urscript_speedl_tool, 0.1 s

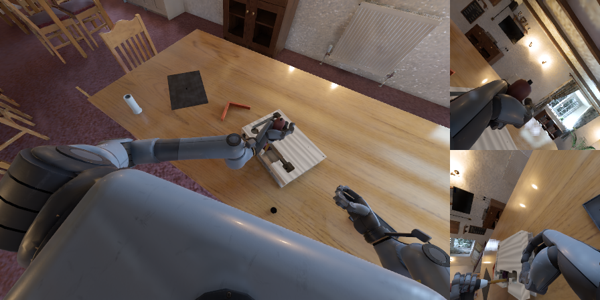R 378 527 123, -75 -1 66, 55 56 62, 0, tips 18 39 107, 24 50 109, 6 43 72, -13 41 64. L 236 435 301, 99 -3 -11, -11 3 -99, 0, tips 39 -59 105, 24 -37 70, 6 -36 69, -12 -32 64. Base. Head 21 62. Camera 648, 0 88 47, 100 0 0

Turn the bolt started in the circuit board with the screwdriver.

speedl(in_tool([0.000, 0.000, 0.000, 0.00, 0.00, 0.00]), a=5) # right
rq_move(255) # right
set_thumb([0.000, 0.000, 0.000]) # right
set_index([0.000, 0.000, 0.000]) # right
set_middle([0.000, 0.000, 0.000]) # right
set_ring([0.000, 0.000, 0.000]) # right
speedl(in_tool([0.000, -0.047, -0.005, 0.67, 0.06, 0.04]), a=5) # left
rq_move(255) # left
set_thumb([0.000, 0.000, 0.000]) # left
set_index([0.000, 0.000, 0.000]) # left
set_middle([0.000, 0.000, 0.000]) # left
set_ring([0.000, 0.000, 0.000]) # left
set_base([0.000, 0.000, 0.00])
set_head([0.00, 0.00])
